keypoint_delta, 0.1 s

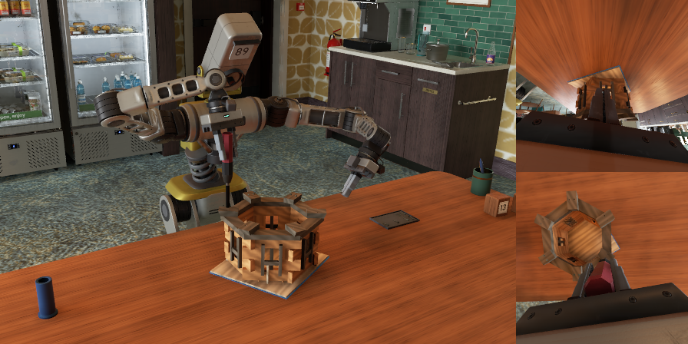R -77 485 1470, 19 95 -23, -77 0 -64, 30. L 288 662 1635, -51 78 -37, 39 -17 -91, 2. Base. Camera 827, 0 34 94, 100 -1 0

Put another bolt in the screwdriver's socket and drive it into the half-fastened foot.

R500504499477501483523501520 L494497496497499501495494491 B500500500
